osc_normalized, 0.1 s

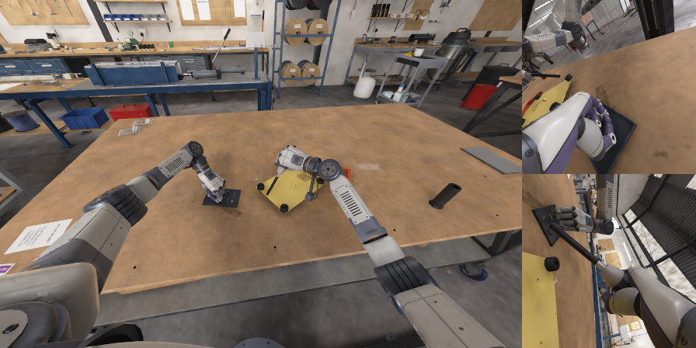R 709 55 144, 74 39 -55, -13 88 45, 0, tips 35 64 103, 20 38 68, 5 37 68, -9 32 64, -21 31 62. L 563 308 1, -9 -3 -100, 39 92 -6, 0, tips 18 -41 106, 19 -54 107, 6 -44 67, -10 -41 59, -22 -41 53. Base. Head 12 42. Camera 132 17 583, 73 15 -67, 20 -98 0

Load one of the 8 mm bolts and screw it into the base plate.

[0.000, 0.000, 0.000, 0.000, 0.000, 0.000, 1.00, 0.000, 0.000, 0.000, 0.000, 0.000, 0.000, 0.000, 0.000, 0.000, 0.000, 0.000, 0.000, 0.000, 0.000, 0.000, 0.002, 0.000, 0.010, 0.000, 0.000, 0.000, 1.00, 0.006, -0.007, -0.006, 0.000, 0.000, 0.000, 0.000, -0.002, -0.010, 0.000, -0.006, -0.008, 0.000, 0.000, 0.000, 0.000, 0.000, 0.000, 0.000, 0.000]
